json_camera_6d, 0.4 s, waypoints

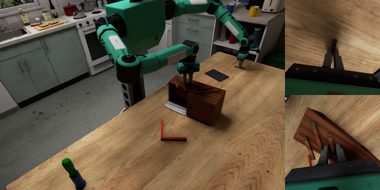R 262 -77 1047, 10 79 61, 99 -15 4, 21. L 770 -226 1420, 10 78 62, -63 53 -57, 8. Base. Camera 1544, -10 -78 -61
{"right": {"position": [0.262, -0.077, 1.047], "rotation": [-0.120, -0.600, 0.791, 0.988, -0.150, 0.036], "gripper": 0.021}, "left": {"position": [0.770, -0.226, 1.420], "rotation": [0.772, 0.333, -0.541, -0.628, 0.529, -0.570], "gripper": 0.008}, "base": [0.000, 0.000, 0.000]}

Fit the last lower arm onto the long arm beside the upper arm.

{"right": {"position": [0.251, -0.088, 1.027], "rotation": [-0.103, -0.602, 0.792, 0.990, -0.137, 0.024], "gripper": 0.061}, "left": {"position": [0.762, -0.242, 1.398], "rotation": [0.777, 0.330, -0.536, -0.622, 0.531, -0.575], "gripper": 0.000}, "base": [0.000, 0.000, 0.000]}
